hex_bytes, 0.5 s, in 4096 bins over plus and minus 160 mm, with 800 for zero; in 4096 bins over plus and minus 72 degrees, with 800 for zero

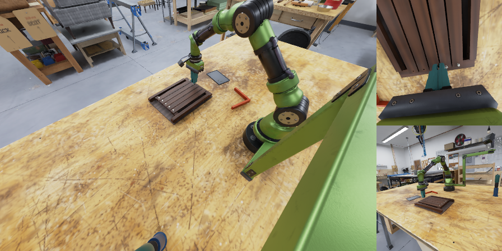R 36 470 667, 0 100 0, -69 0 72, 5. Camera 536, 0 82 57, 100 0 0

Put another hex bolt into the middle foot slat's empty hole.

76275E836800800800FF4
